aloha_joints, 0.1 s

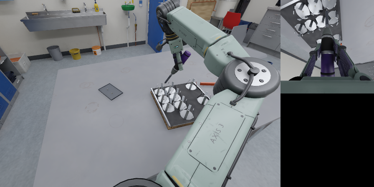R joints 53 113 -83 73 -92 110 -66, 787 -229 236, 2 -39 -92, 99 -10 6, 32. Torso joints 566. Base. Camera 240 -4 543, 74 -3 -67, -4 -100 0
[0.931, 1.973, -1.444, 1.282, -1.613, 1.919, -1.156, 0.27, 0.566, 0.000, 0.000, 0.000]

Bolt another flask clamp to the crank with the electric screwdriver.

[1.044, 2.004, -1.469, 1.383, -1.693, 1.863, -1.278, 0.17, 0.566, 0.000, 0.000, 0.000]
